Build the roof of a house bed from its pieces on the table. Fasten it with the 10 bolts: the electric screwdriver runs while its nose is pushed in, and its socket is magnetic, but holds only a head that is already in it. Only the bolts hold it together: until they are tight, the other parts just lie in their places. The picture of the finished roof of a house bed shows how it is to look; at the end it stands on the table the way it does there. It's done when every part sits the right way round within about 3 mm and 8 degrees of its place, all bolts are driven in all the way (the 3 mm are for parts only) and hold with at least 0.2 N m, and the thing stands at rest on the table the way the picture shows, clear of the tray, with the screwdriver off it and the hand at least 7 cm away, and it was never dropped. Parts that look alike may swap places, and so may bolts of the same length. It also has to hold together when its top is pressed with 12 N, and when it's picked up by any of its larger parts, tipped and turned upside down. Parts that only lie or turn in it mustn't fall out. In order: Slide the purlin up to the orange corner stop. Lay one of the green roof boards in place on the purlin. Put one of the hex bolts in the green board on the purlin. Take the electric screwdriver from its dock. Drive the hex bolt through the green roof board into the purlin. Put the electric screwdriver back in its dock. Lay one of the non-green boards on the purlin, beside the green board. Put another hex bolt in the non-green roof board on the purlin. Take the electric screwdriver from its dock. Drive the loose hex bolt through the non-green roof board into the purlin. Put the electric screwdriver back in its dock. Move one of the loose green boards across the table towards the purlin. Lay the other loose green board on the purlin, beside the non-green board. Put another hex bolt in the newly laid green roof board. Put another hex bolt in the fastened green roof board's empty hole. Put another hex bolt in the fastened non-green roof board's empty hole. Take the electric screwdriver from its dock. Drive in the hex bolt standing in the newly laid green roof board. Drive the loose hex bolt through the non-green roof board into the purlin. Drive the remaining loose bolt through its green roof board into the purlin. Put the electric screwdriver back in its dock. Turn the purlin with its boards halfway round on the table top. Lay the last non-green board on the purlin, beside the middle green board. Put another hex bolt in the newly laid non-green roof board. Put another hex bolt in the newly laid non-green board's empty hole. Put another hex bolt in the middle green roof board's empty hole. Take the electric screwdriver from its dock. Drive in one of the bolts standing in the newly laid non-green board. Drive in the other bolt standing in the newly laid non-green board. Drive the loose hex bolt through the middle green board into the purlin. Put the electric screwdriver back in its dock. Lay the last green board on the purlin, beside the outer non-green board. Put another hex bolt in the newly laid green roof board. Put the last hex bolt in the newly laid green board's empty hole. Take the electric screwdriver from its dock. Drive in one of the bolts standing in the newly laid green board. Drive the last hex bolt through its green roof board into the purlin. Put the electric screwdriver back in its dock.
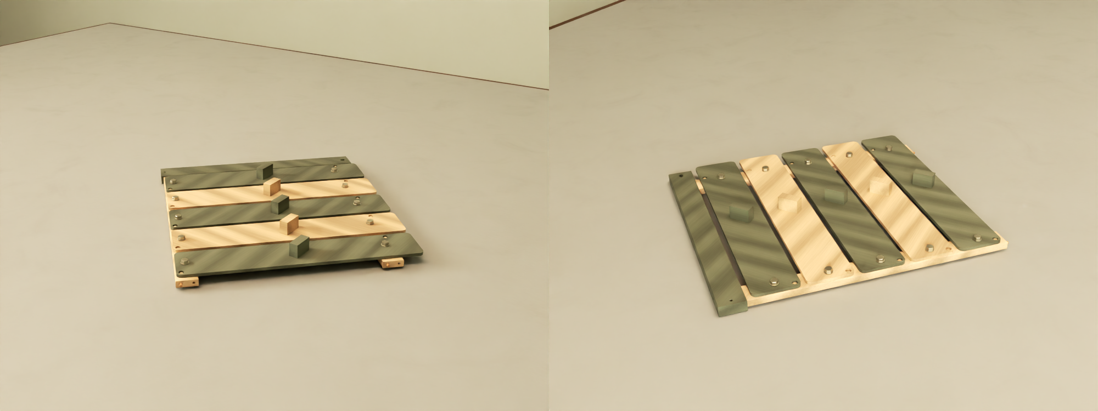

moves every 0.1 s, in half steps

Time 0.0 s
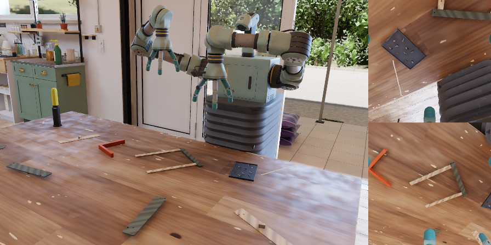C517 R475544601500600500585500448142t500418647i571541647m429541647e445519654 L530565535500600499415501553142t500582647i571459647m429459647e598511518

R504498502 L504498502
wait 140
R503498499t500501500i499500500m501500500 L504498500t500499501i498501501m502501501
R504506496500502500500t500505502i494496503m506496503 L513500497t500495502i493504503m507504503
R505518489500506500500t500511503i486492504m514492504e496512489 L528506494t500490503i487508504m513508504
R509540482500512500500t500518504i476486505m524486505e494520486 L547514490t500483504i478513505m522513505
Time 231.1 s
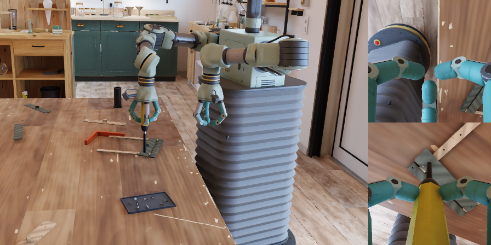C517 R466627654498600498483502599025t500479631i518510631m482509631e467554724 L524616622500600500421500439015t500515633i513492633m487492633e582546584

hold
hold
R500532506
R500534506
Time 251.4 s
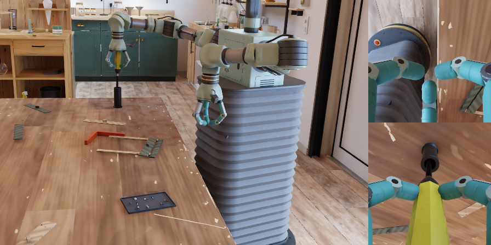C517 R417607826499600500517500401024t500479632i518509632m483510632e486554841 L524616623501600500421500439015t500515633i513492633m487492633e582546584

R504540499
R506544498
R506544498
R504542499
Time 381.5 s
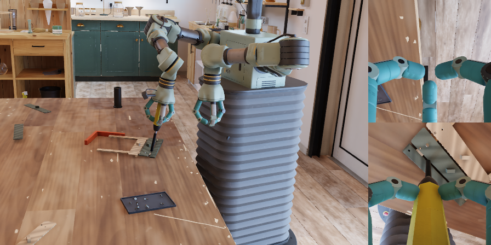C517 R478628659481598504483493598025t500479632i517509633m483510632e474544721 L525616622499600500579501561015t500516633i513493633m486492633e583545585

hold
R503506503
R502506506
hold
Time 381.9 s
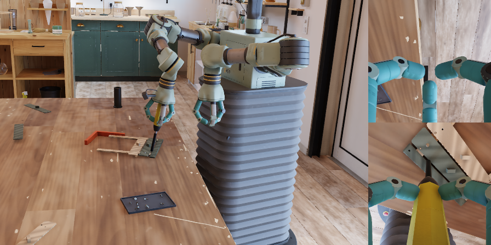C517 R478628659481598504483492598025t500479632i518509633m483510632e474544720 L525616622499600500579501561015t500516633i513493633m486492633e583545585

hold
hold
hold
hold
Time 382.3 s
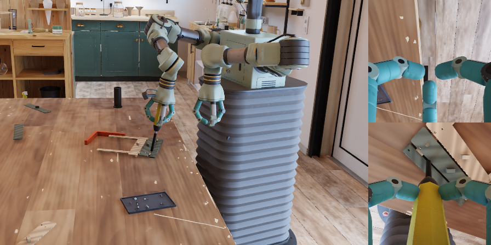C517 R478628659481598504483492598025t500479632i518509633m483510632e474544720 L525616622499600500579501561015t500516633i513493633m486492633e583545585

hold
hold
hold
Re503498497
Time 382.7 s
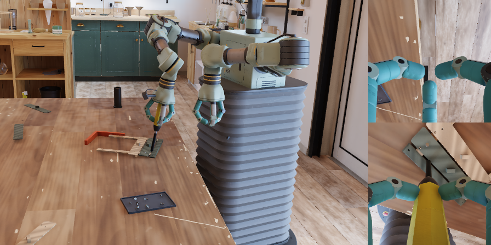C517 R478628659481598504483492598025t500479632i518509633m483510632e474544720 L525616622499600500579501561015t500516633i513493633m486492633e583545585

hold
R501500502
R501496502
R501490502
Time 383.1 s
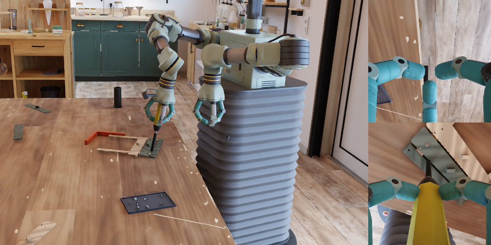C517 R478627659481598504483492598025t500479632i517509633m483510632e475542720 L525616622499600500579501561015t500516633i513493633m486492633e583545585

R503484503
R505480502
R507476502
R505476502
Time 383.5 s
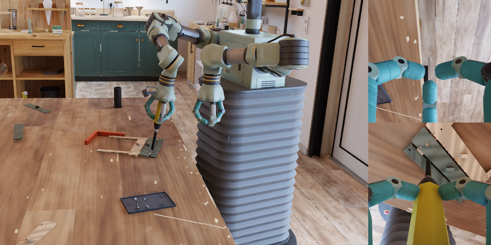C517 R478625659481598504483492598024t500479632i517509633m482510632e475540720 L525616622500600500579500561015t500516633i513493633m486492633e583545585

R501478502
R487482501i488492491
R471484498
R454486497
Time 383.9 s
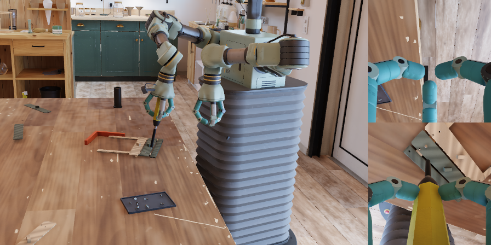C517 R477622659481598504483493598024t500479632i517509633m482509632e475539721 L525616622499600500579501561015t500516633i513493633m486492633e583545585

R439488494
R432490492
R430492491
R437494493499500496500
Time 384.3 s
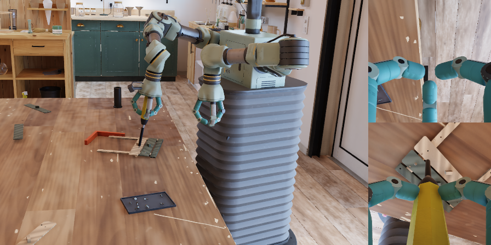C517 R464621657482598504483493598024t500479632i517509633m482509632e474541722 L525616622499600500579500561015t500516633i513493633m486492633e583545585

R446496494497500493500
R460496497496500484500
R476496499496500478500
R488496503495498476500
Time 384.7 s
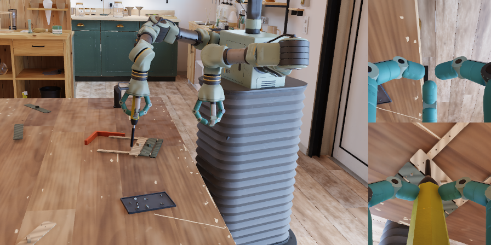C517 R456621655491600503483496598024t500479632i517509633m482509632e472545722 L525616622499600500579500561015t500516633i513493633m486492633e583545585

R497496503497498482500
R501496504498500490500m512491491
hold
hold
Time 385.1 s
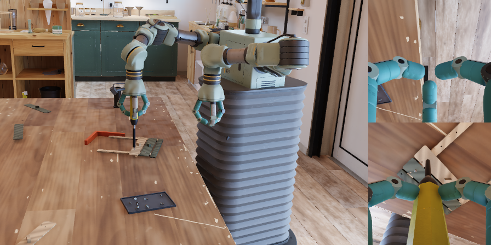C517 R455621655500600501482499598024t500479632i517509633m482509632e471547722 L525616622499600500579500561015t500516633i513493633m486492633e583545585

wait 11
Rt500510494
Ri489492491
hold
hold
hold
hold
hold
Rm512492491
hold
hold
hold
Ri488491491
hold
hold
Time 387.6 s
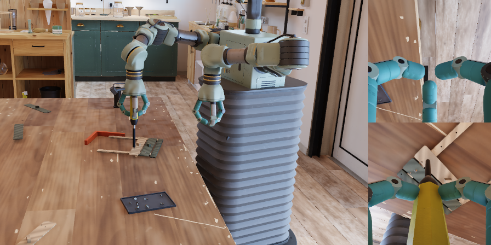C517 R455621655500600501482499598024t500479632i517509633m482510632e471547722 L525616622499600500579500561015t500516633i513493633m486492633e583545585

hold
Rm511492491
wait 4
R501498504
R502504506
R502506506
hold
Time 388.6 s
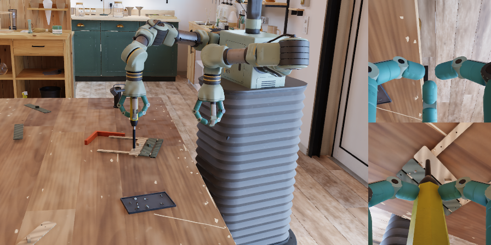C517 R455622655500600501482499598024t500479632i517509633m482510632e471548723 L525616622499600500579500561015t500516633i513493633m486492633e583545585

R504500505
R504500505
R501502504
hold
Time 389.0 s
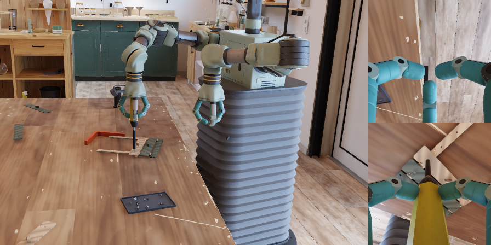C517 R455623656500600501482499598024t500479632i517509633m482510632e471548723 L525616622499600500579500561015t500516633i513493633m486492633e583545585

hold
R503498503
R505498502
hold
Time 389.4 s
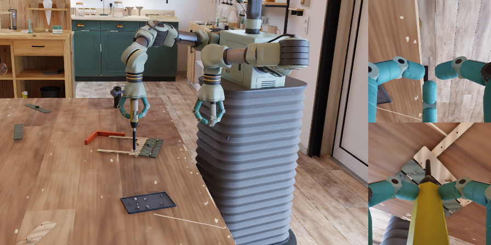C517 R455624655500600501482499598024t500479632i517509633m482510632e471549723 L525616622499600500579500561015t500516633i513493633m486492633e583545585

R504496505
hold
R501498508
R498498507
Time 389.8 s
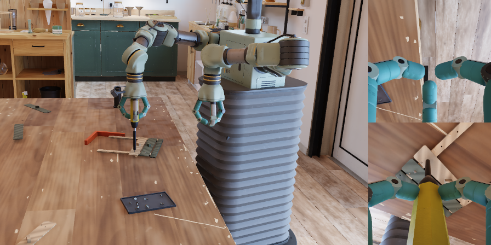C517 R456624656500600501482499598024t500479632i517509633m482509632e471549723 L525616622499600500579500561015t500516633i513493633m486492633e583545585

R498498505
R498496501t500511493
R502498499
R504498499500500500500
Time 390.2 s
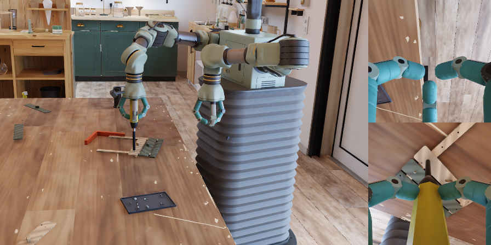C517 R455624656500600501482499598024t500479632i517509633m482510632e471549723 L525616622499600500579500561015t500516633i513493633m486492633e583545585

R504498500
R505496502
R507496506
R506498509
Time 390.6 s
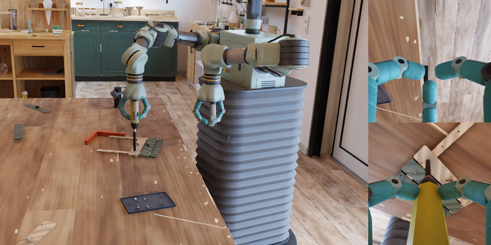C517 R456625655500600501482499598024t500479632i517509633m482510632e471549722 L525616622499600500579500561015t500516633i513493633m486492633e583545585

R501498508
R497498508
R497498503
hold
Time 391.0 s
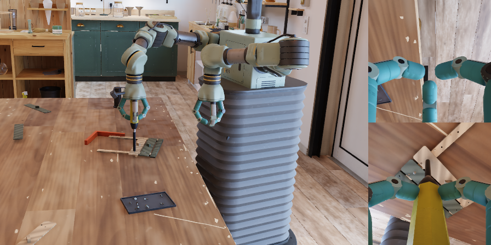C517 R455625656500600501482499598024t500479632i517509633m482510632e470550723 L525616622499600500579500561015t500516633i513493633m486492633e583545585

R502498499
R503496501
hold
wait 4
R503498503
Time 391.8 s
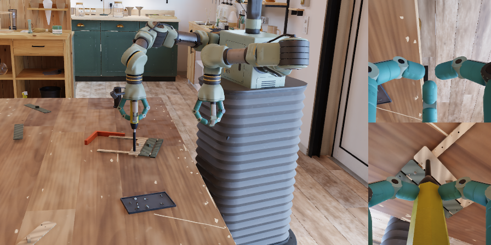C517 R455625656500600501482499598024t500479632i517509633m482510632e471550722 L525616622499600500579500561015t500516633i513493633m486492633e583545585

hold
R501500504m511492492
hold
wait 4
R501498504
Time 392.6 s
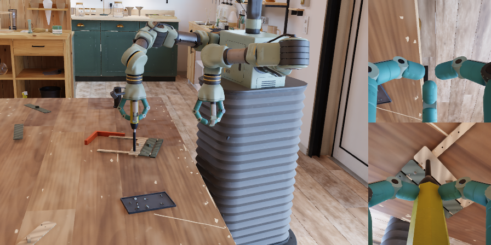C517 R455625656500600501482499598024t500479632i517509633m482510632e471550722 L525616622499600500579500561015t500516633i513493633m486492633e583545585

hold
hold
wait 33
R503502503
R503506503
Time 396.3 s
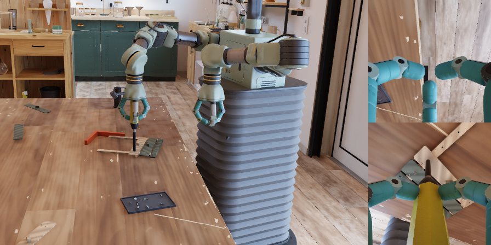C517 R455625656500600501482499598025t500479632i517509633m482510632e470550723 L525616622499600500579501561015t500516633i513493633m486492633e583545585

R503512503
R501516504
R501518504
R501520502
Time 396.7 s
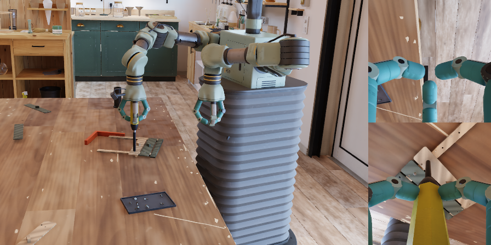C517 R455626656500600501482499598025t500479632i517509632m482510632e470551722 L525616622499600500579501561015t500516633i513493633m486492633e583545585

R501524504t500512493i487490491m512492492
R501528504t500511494i485492489m515492490
R501530504t500512493i484491488m516491489
Rm517491489
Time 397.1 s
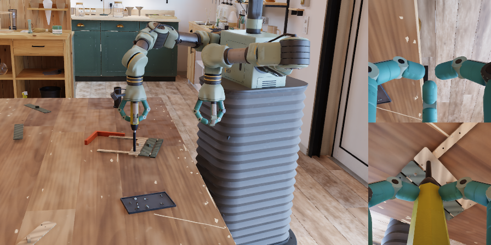C517 R456627655499600501482499598025t500479631i517510632m482510631e471551722 L526616622499600500579501561015t500516633i513493633m486492633e583545585

Rt500513493i482490487m518490488
Rt500513492m518489487
Ri481489486m519489487
hold
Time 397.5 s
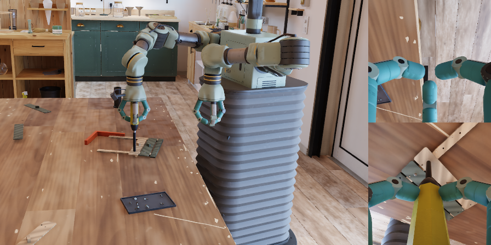C517 R456627655500600501482499598025t500479631i517510632m482510631e471552722 L525616622499600500579501561015t500516633i513493633m486492633e583545585

R502528506
R502532506
R500534506
hold
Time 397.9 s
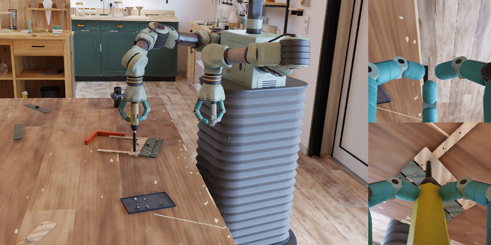C517 R456627655499600501482499598025t500479631i517510632m482510631e471552722 L526616622499600500579501561015t500516633i513493633m486492633e583545585

hold
hold
hold
hold
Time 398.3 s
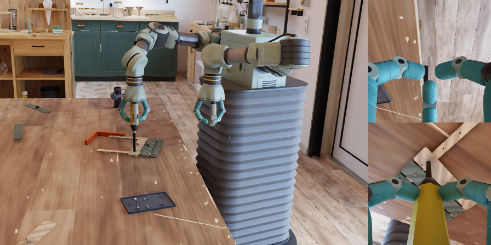C517 R455627656500600501482499598025t500479631i517510632m482510631e470552722 L526616622499600500579501561015t500516633i513493633m486492633e583545585

hold
R502534506
R503534507
hold
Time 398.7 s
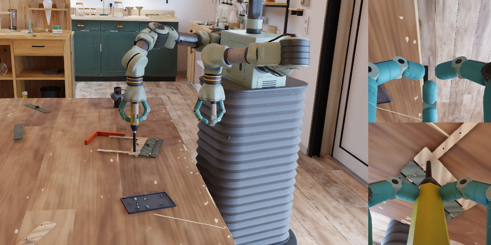C517 R456627656500600500482499598025t500479631i517510632m482510631e470552722 L526616622499600500579501561015t500516633i513493633m486492633e583545585

Rt500514492
R500534506
hold
hold
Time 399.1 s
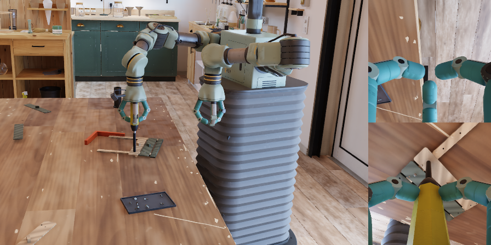C517 R456627656500600500482500598025t500479631i517510632m482510631e470552722 L526616622499600500579501561015t500516633i513493633m486492633e583545585

hold
R503534507
hold
hold
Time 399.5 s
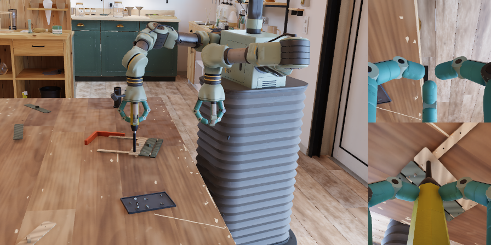C517 R456628656499600500482500598025t500479631i517510632m482510631e470552723 L526616622499600500579501561015t500516633i513493633m486492633e583545585

hold
hold
hold
hold
